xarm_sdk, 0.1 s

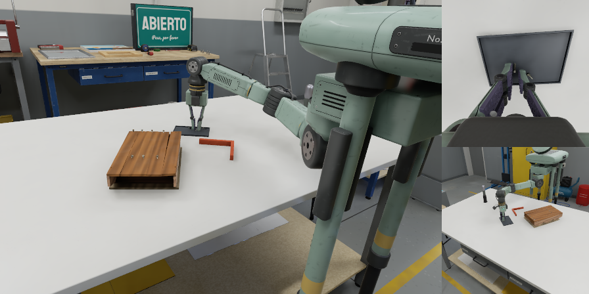R 878 -12 21, 0 0 -100, 62 78 0, 11. Base. Camera -174 598 460, 75 -53 -40, -56 -83 5
arm.set_servo_cartesian([878.4, -12.2, 21.3, -180.0, -0.3, 141.6])
arm.set_gripper_position(78)
base.move(0.0, 0.0, 0.0)

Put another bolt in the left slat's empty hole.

arm.set_servo_cartesian([878.1, -12.3, 19.5, -180.0, -0.3, 141.6])
arm.set_gripper_position(0)
base.move(0.0, 0.2, 0.0)
